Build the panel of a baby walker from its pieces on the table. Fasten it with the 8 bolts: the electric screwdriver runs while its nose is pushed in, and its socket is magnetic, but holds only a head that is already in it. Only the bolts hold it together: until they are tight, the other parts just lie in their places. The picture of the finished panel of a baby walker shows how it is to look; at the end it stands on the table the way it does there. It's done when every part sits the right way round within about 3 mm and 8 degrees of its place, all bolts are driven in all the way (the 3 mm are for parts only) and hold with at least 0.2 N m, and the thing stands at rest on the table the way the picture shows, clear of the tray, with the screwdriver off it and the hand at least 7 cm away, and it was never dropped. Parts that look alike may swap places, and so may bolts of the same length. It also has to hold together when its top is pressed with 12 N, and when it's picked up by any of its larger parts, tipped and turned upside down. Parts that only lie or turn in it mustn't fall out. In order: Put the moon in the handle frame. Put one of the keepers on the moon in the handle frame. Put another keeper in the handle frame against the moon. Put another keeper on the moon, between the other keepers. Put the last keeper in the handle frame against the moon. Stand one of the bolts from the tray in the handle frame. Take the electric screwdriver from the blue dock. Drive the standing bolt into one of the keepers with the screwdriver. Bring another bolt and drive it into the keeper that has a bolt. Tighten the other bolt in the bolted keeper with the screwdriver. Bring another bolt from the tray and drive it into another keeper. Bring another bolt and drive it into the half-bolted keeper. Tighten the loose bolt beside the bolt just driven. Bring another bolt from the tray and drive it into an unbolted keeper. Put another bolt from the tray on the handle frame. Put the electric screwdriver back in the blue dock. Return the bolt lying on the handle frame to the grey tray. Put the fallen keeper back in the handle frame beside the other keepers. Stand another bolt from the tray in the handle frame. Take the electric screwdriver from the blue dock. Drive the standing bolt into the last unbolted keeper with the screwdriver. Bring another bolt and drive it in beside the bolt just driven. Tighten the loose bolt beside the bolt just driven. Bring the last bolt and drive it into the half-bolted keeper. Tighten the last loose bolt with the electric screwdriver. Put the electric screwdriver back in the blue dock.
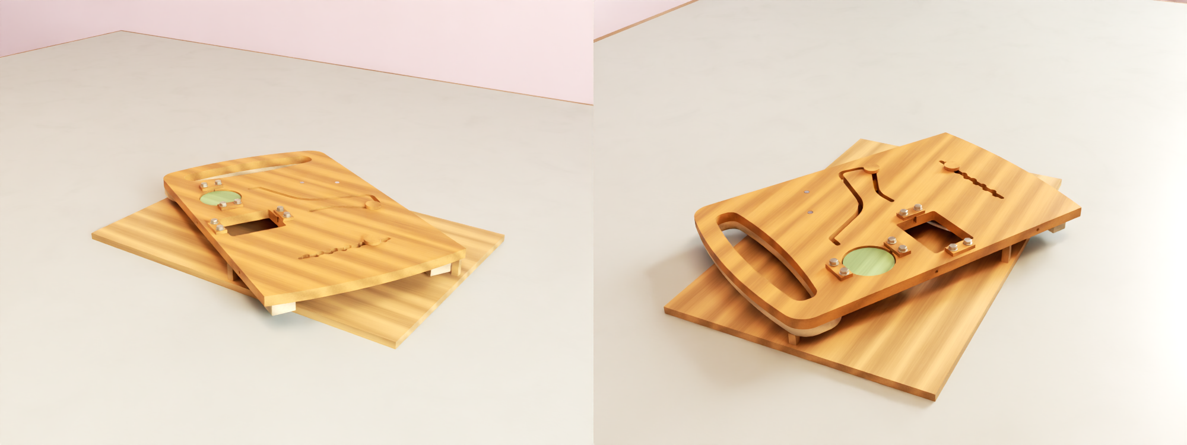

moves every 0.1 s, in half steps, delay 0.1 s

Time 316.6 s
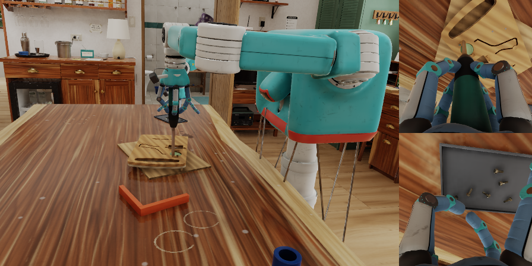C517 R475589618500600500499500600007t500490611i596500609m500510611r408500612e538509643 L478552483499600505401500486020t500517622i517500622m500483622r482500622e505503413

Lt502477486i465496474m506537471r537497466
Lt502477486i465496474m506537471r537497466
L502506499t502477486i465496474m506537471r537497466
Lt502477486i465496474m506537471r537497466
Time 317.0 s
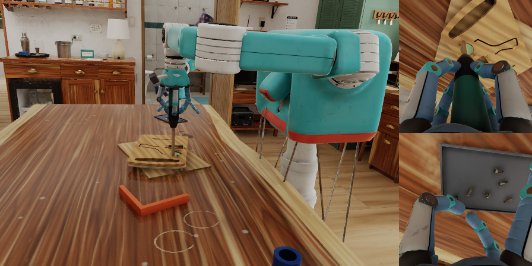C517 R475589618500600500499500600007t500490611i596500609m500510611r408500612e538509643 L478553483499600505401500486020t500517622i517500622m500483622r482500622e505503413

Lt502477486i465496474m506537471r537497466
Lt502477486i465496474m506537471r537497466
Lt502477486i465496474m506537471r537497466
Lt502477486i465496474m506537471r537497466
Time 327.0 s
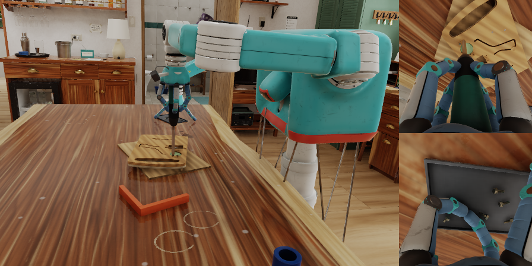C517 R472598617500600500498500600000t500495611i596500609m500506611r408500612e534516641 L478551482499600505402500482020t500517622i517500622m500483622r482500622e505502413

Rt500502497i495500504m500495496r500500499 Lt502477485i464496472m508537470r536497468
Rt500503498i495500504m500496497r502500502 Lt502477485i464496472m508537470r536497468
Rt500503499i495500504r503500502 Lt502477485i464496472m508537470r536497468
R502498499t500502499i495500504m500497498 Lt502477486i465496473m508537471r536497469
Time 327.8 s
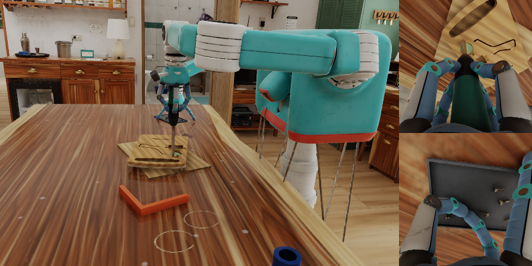C517 R472596617500600500498500600000t500495611i587500616m500506610r412500615e534515641 L478551483499600505402500482020t500517622i517500622m500483622r482500622e505502413

R502478499i502500499r499500499 Lt502477486i465496473m508537471r536497469
R502486499m500498499 Lt502477486i464496473m508537471r536497469
Rr498500498 Lt502477485i464496472m508537470r536497468
Ri502500498 Lt502477485i464496472m508537470r536497468
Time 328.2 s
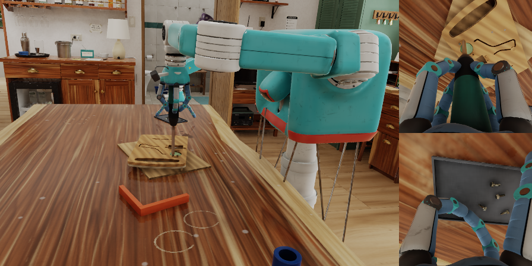C517 R472593617500600500498500600000t500495611i590500614m500506611r412500615e535513641 L478551483499600505402500482020t500517622i517500622m500483622r482500622e505502413

Lt502477486i465496473m508537471r536497469
Ri503500498 Lt502477486i465496473m508537471r535497469
Lt502477486i464496473m508537471r535497469
Lt502477486i464496472m508537471r535497469
Lt502477485i464496472m508537470r535497468
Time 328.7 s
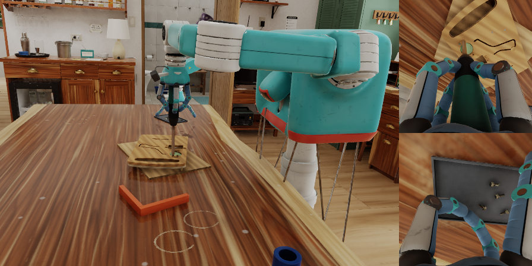C517 R472593617500600500498500600000t500495611i591500614m500506611r411500614e535513641 L478551483499600505402500482020t500517622i517500622m500483622r482500622e505502413

Lt502477486i464496473m508537471r535497469
Lt502477486i464496473m508537471r535497469
Lt502477486i464496473m508537471r535497469
Lt502477485i464496472m508537470r535497468
Lt502477485i464496472m508537470r535497469
Lt502477486i464496473m508537471r535497469
Lt502477486i464496473m508537471r535497469
Lt502477486i464496473m508537471r535497469
Lt502477485i464496472m508537470r535497469
Lt502477485i464496472m508537470r535497469
R501490496 L503486495500502500500t502477486i464496473m508537471r535497469
R501482483500502500500 L502470487500506500500t502477486i464496473m508537471r535498469
R500472468500506500500 L500464462500508500500t502477486i464496473m508537471r535498469
R500464456500510500500 L497470427t502477485i464496472m508537470r535498469
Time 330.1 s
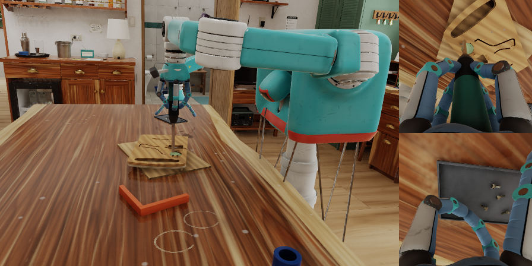C517 R472591615500600500499500600000t500495611i591500613m500506611r411500614e535513641 L478547480499600505401500484020t500517622i517500622m500483622r482500622e505501412

R500460448500512500500 L494478405t502477485i464496472m508537470r535498469
R498462444500512500500 L494484399t502477486i464496473m508537471r535498469
R498468442500512500500 L495488407t502477486i464496473m508537471r535498469
R498472437500514500500 L496488417t502477485i464496472m508537470r535498469
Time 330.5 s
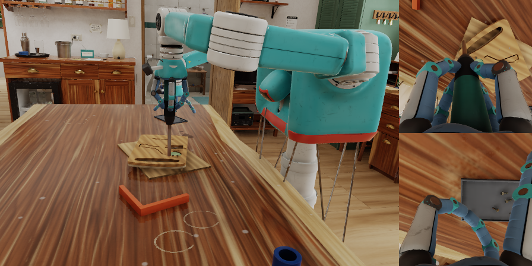C517 R471584603500600500508499600000t500495611i591500613m500506611r411500614e532512640 L477544460499600505401500485020t500517622i517500622m500483622r482500622e511499397

R500478435498516501500 L499488433t502477485i464496472m508537470r535498469
R500486435498518501500 L500490456t502477486i464496473m508537471r535498469
R498492435500518500500 L501492479t502477486i464495473m508537471r535498469
R498496435500518500500 L499492492t502477485i464496472m508537470r535498469
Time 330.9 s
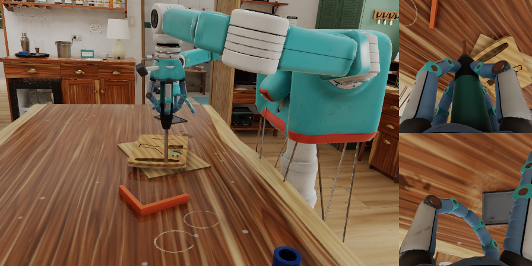C517 R470580589500600500521500598000t500495611i591500613m500506611r411500614e526514636 L476543447499600505401500486020t500517622i517500622m500483622r482500622e517499386

R499498433500518500500 Lt502477485i464496472m508537470r535498469
R499500433500518500500 L503494501t502477486i464495473m508537471r535498469
R500500435500520500500 Lt502477486i464495473m508537471r535498469
R500496437500520500500 Lt502477485i464495472m508537470r535498469
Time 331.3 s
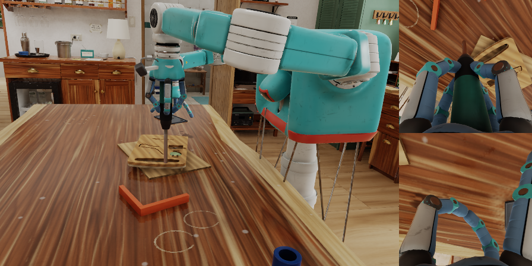C517 R470581574500600500534500594000t500495611i591500613m500506611r411500614e518519630 L476543447499600505401500486020t500517622i517500622m500483622r482500622e518498386

R500494437500518500500 Lt502477485i464495472m508537470r535498469
R499496433500518500500 Lt502477486i464495473m508537471r535498469
R499500433500520500500 Lt502477486i464495473m508537471r535498469
R499498433501520502500 Lt502477485i464495472m508537470r535498469
